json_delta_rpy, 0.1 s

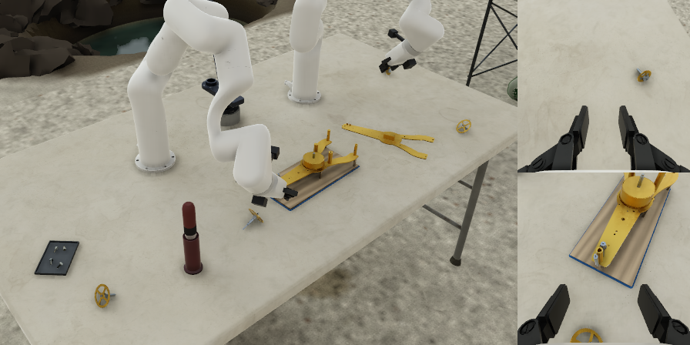R 467 -205 67, -34 59 -73, 87 50 0, 89. L 219 619 99, -63 9 -77, 21 98 -6, 42. Camera 1324 -1012 1020, -60 53 -60, 65 76 2

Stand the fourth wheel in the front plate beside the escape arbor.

{"right": {"position": {"x": 0.0, "y": 0.1, "z": 0.0}}, "left": {"position": {"x": -4.5, "y": 15.4, "z": -1.6}, "rotation": {"roll": 0.5, "pitch": 1.5, "yaw": 2.0}}}
